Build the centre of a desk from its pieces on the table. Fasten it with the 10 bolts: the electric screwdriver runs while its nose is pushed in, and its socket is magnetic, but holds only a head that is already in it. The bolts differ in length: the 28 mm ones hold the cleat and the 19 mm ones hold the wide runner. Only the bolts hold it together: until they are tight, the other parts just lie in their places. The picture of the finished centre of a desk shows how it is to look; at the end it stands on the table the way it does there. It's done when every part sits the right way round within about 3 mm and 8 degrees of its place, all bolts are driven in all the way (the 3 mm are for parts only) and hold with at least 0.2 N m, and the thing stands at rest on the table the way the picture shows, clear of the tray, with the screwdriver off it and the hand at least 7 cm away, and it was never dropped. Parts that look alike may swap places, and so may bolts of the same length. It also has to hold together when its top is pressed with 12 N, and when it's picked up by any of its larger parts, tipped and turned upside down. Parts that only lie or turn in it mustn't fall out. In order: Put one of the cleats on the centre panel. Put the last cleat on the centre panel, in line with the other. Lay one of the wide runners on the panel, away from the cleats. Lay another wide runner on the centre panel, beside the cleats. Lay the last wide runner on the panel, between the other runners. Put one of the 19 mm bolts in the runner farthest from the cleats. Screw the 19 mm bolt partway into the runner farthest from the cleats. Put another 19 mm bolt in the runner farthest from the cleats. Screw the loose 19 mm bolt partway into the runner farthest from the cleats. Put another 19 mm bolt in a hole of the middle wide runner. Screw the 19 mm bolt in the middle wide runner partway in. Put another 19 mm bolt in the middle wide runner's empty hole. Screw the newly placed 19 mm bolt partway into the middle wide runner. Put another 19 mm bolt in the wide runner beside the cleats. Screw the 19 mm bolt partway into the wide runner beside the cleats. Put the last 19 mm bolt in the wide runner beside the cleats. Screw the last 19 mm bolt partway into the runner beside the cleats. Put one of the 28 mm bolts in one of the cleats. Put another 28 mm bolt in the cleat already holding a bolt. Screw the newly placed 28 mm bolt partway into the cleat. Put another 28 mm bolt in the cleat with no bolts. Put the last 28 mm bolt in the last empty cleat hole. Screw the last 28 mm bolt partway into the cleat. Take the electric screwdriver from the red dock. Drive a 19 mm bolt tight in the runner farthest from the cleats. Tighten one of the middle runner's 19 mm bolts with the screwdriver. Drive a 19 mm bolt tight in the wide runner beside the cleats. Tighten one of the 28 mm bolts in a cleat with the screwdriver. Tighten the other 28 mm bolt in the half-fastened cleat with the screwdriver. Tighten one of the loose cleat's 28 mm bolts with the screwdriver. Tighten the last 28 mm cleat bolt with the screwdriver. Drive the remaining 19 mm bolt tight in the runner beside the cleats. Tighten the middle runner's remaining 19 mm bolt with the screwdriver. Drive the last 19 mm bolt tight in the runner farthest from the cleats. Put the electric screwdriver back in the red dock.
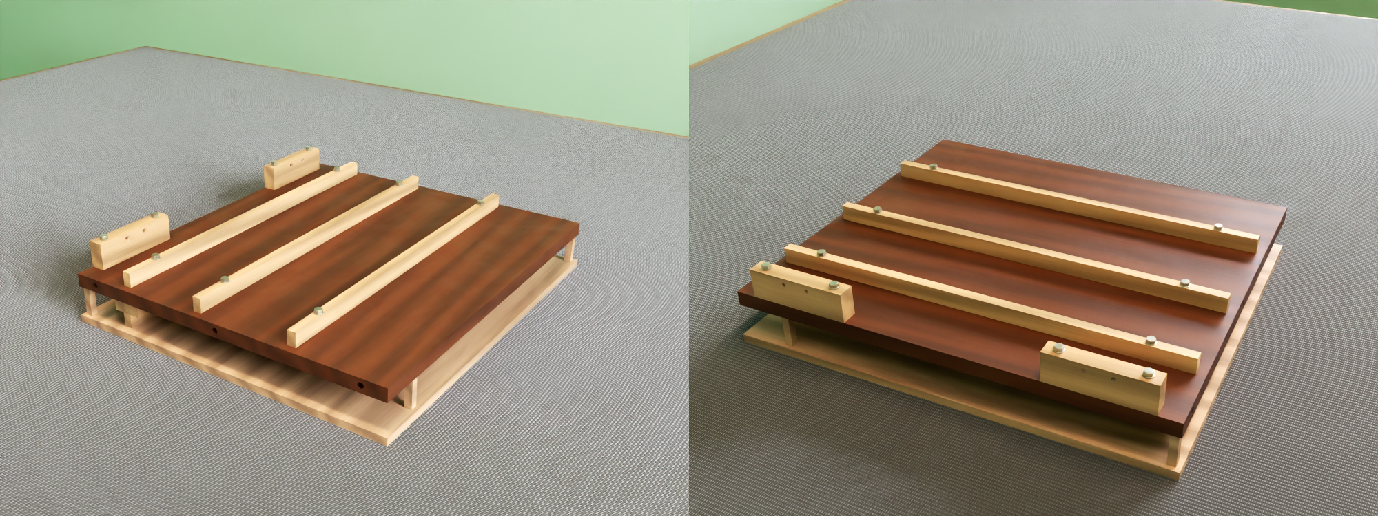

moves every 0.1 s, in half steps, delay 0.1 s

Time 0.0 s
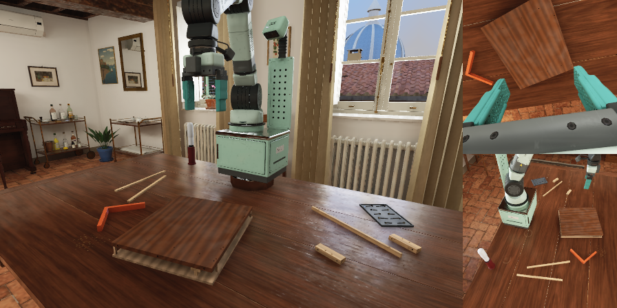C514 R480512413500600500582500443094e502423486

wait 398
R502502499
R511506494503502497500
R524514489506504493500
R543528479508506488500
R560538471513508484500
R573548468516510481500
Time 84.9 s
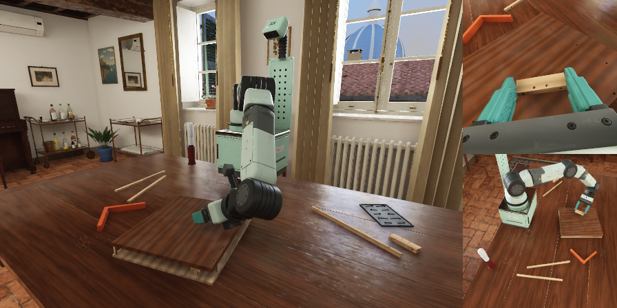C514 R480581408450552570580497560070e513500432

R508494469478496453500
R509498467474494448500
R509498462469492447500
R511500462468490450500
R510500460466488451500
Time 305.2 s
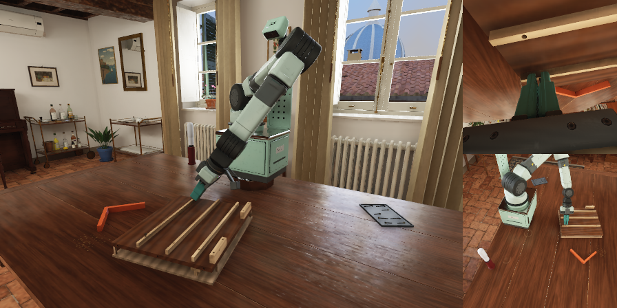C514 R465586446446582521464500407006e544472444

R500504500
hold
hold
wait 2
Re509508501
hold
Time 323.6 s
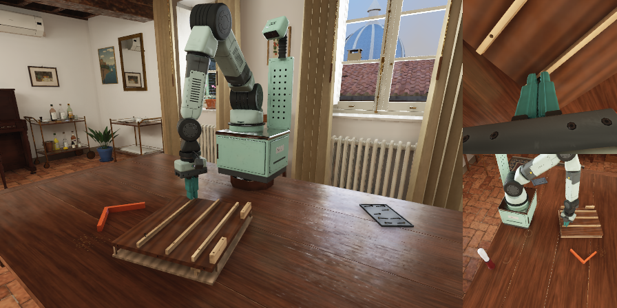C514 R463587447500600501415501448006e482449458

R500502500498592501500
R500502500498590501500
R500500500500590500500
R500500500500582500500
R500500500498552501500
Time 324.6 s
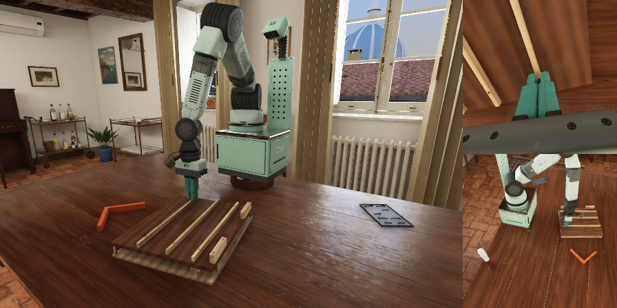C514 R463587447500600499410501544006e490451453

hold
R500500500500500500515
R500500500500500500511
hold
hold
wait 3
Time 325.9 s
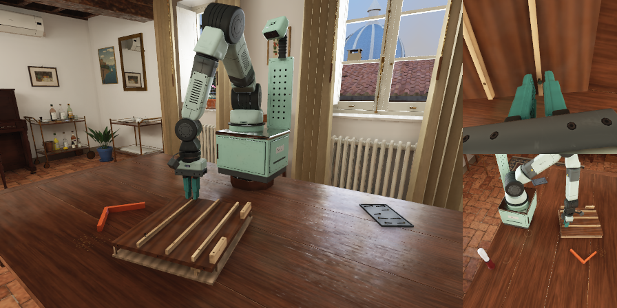C514 R463587447500600500402500517017e491452452

R500500500500398500500
R500500500500398500500
R500500500499396498500
R500500500499398498500
R500500500500396500500
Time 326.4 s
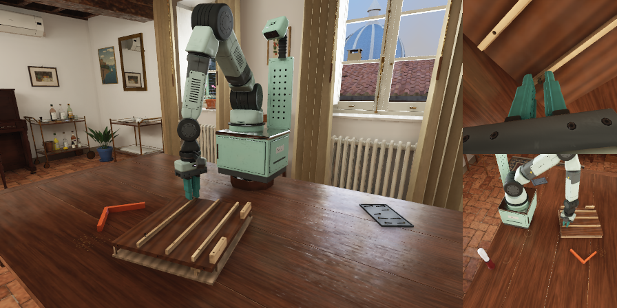C514 R463587447501600500430501428017e483450457

R502500499500398500500
R502500499500398500500
R500500500500398500500
R500500500500398500500
R500500500502398499500
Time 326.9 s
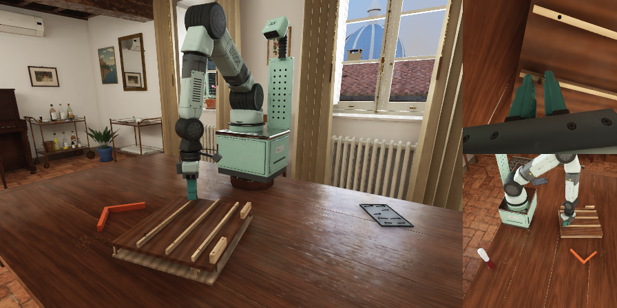C514 R463587447500600500520500402017e477449461

R500500500502400499500
R500500500500398500500
R500500500500398500500
R502500499500400500500
R500500500500398500500
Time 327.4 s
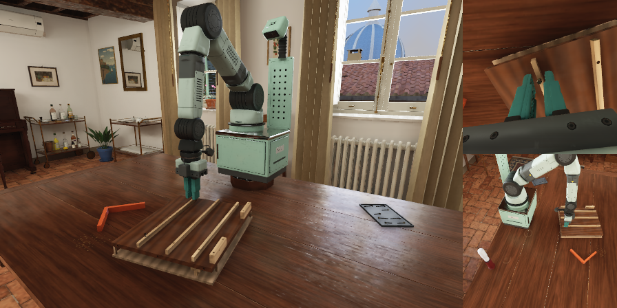C514 R463587447499600501592501461017e474449463

R500500500500396500500
R500500500500398500500
R500500500500398500500
R500500500500414500500
R500500500500452500500
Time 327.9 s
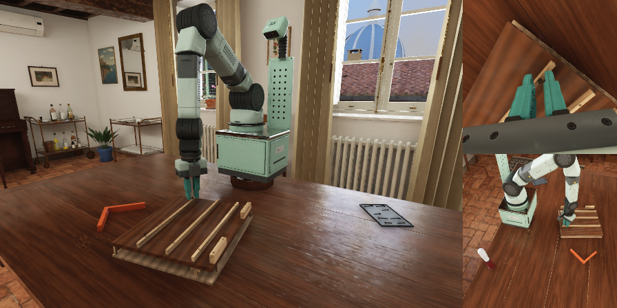C514 R463587447499600500585501553017e470449465

hold
hold
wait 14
R500500500500500500483
hold
hold
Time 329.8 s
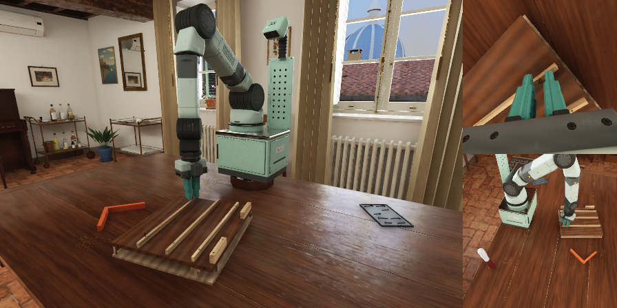C514 R463587447499600500578501563017e469449466

hold
hold
R500502500
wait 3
R502502499
R502502499500506500500
R502502499500538500500
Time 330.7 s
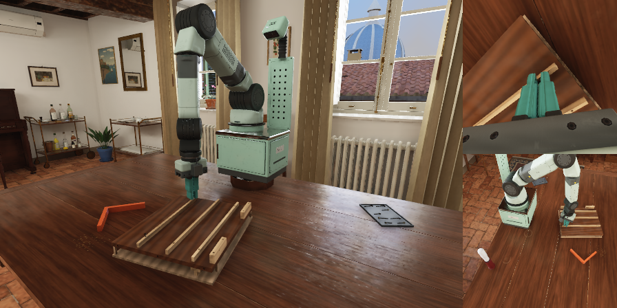C514 R463587447499600500578501562006e469449466

R502502499499572498500
R502502499499590498500
R502502499500594500500
R502504499500594500500
R502502499499592498500
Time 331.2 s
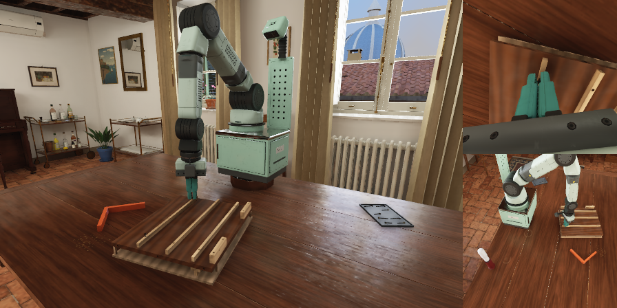C514 R463587447499600500600501497006e472449464

R502502499499592498500
R502502499500592500500
R502502499500594500500
R502502499499592498500
R502502499499594498500
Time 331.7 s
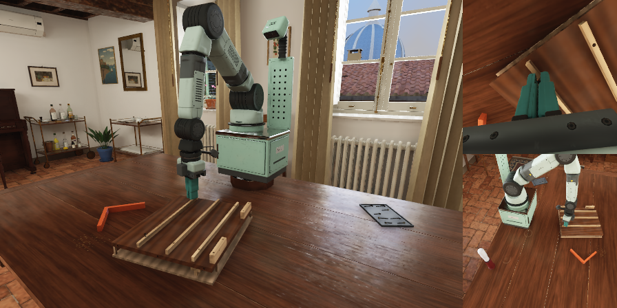C514 R463587447499600501563501422006e476449462

R502502499500592500500
R502504499500592500500
R502502499500592500500
R502502499500594500500
R502502499498592501500
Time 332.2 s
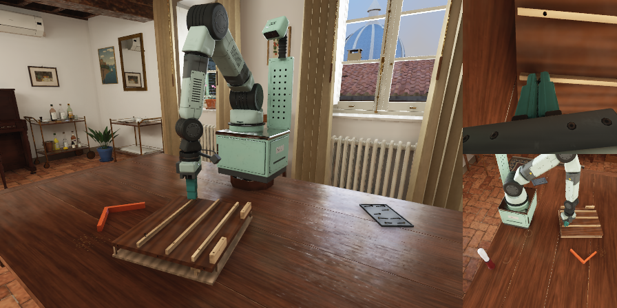C514 R463587447500600501481501402006e479449460

R502502499498590501500
R502502499499590498500
R502502499499594498500
R502502499500592500500
R502502499500592500500
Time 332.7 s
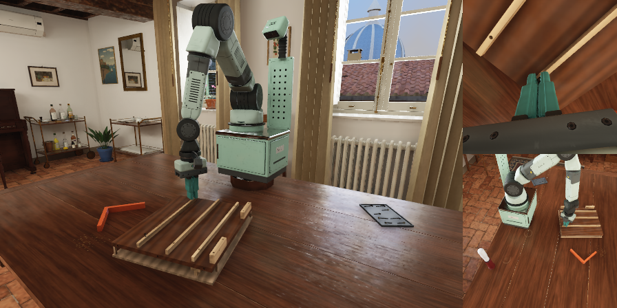C514 R463587447501600500413500451006e483450457

R502502499500592500500
R502502499500592500500
R502502499500590500500
R500502500500590500500
R502502499500592500500
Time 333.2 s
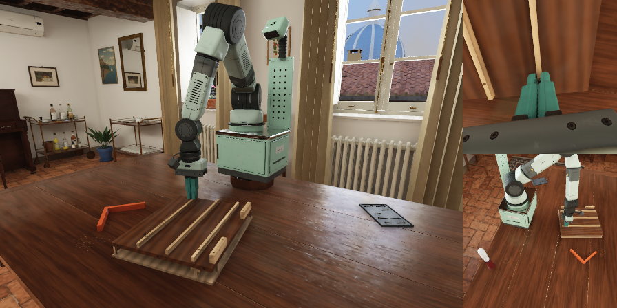C514 R463587447500600500406500534006e492452452

R502502499500590500500
R502502499500590500500
R502502499500592500500
R502502499500594500500
R502502499500582500500
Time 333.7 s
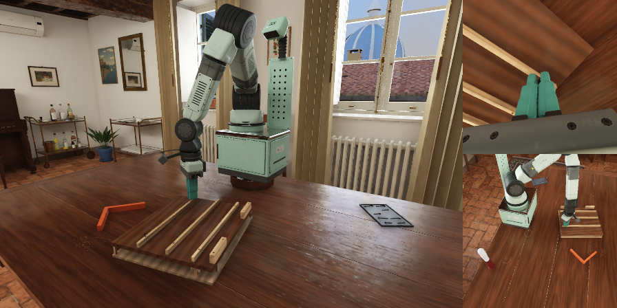C514 R463587447499600500465500594006e499455448

R502502499500544500500
hold
R502502499499502498500
hold
Re485494506
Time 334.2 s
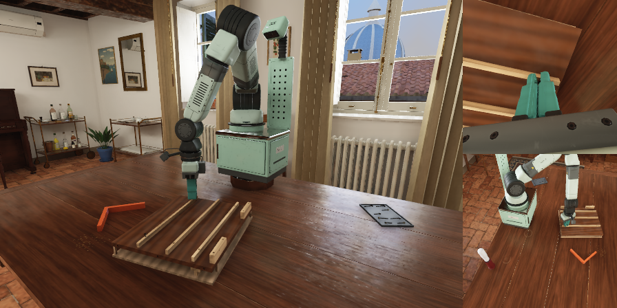C514 R463587447499600500494500600006e502456447

R502502499500498500515
R502502499500498500511
hold
hold
hold
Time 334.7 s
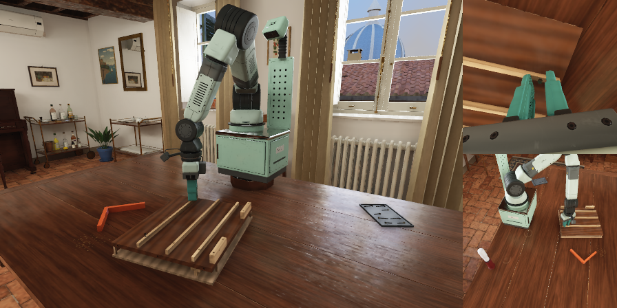C514 R464587447499600500493500600017e501456448

hold
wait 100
R500498500500498500500
R500496500500494500500
R500490500500486500500
R502480499499476498500
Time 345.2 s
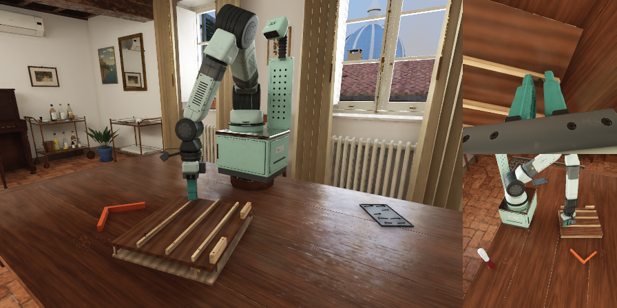C514 R464587447499600500491500600017e501455448

R507472497499468498500
R520466490499462496500
R537466484498460494500
R553470476496458491500
R569478467497456486505
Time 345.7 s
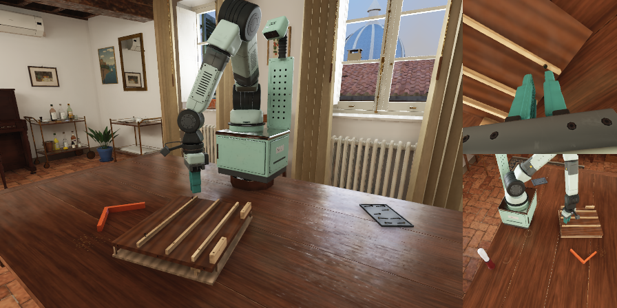C514 R468579445502600499462502592017e504448452

R581484465494452485500
R589486464492448484500
R597486463491444482500
R602486465489442483500
R604488469485444484500
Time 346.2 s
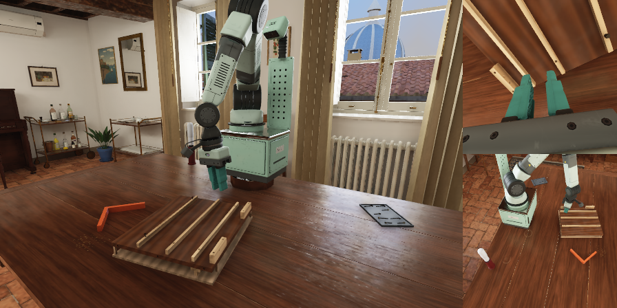C514 R490574435517598497425515564022e510443456

R604492469484446485500
R607494472483446483503
R607496477483448483500
R607500478479448484500
R608504480477448485496
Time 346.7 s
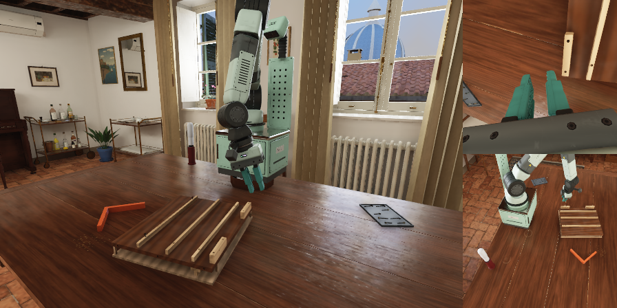C514 R519572427533594496407533515023e513442458

R605506484477452485500e508516486
R608508487477452483500
R610510492475454484500
R609512495473454487500
R610514497471454485500
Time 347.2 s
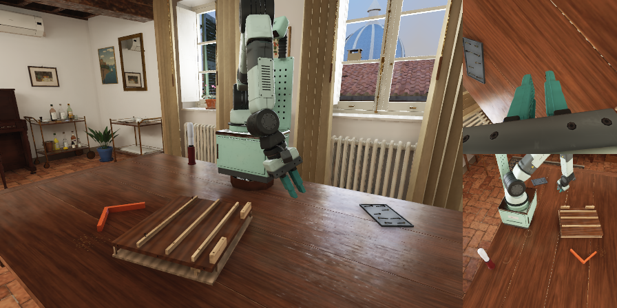C514 R548574423548588494417543464019e515446454

R607516500471456485500
R606518503469458486500e516542470
R607522506467460487500
R604522510467460487500
R605524511467460487500
